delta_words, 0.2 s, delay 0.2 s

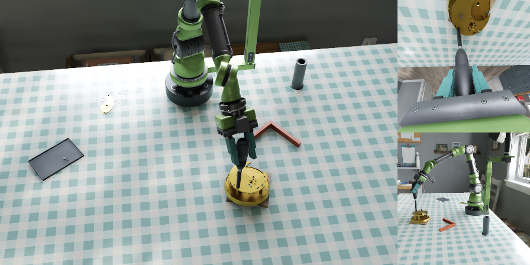R 112 994 763, 22 82 -52, 92 0 39, 39. Camera 1974, 0 76 65, 100 0 0

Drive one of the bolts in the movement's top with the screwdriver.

R right 1 down 1 tipaway 0 close 10
